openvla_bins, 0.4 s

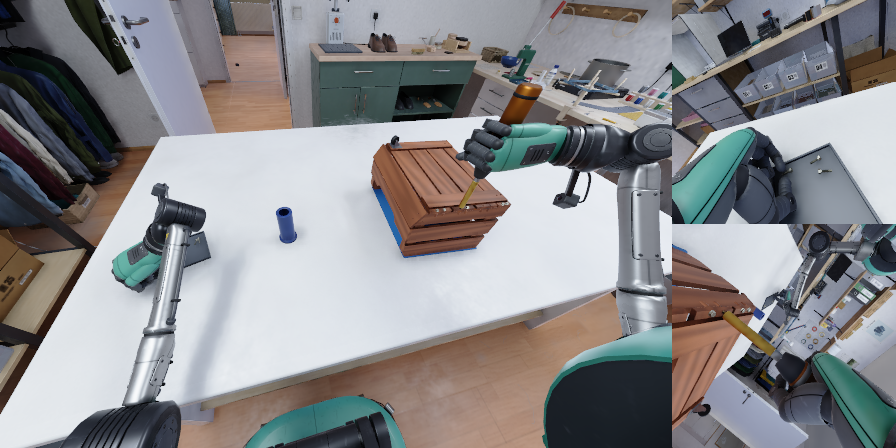R 244 -160 432, -48 -57 67, -86 43 -26, 0, tips 34 64 102, 20 39 66, 5 37 66, -10 34 62, -22 32 59. L -432 118 523, -27 57 78, 80 -33 51, 1, tips 17 -35 106, 18 -58 108, 6 -44 74, -10 -40 66, -21 -39 59. Base. Head -14 37. Camera 1243, 4 -68 -74

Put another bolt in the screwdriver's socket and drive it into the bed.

127 129 129 128 128 128 0 128 128 128 128 128 128 128 128 128 129 128 129 128 128 128 128 128 128 128 128 128 4 128 128 128 128 128 128 128 128 128 128 128 128 128 128 128 128 128 128 128 128
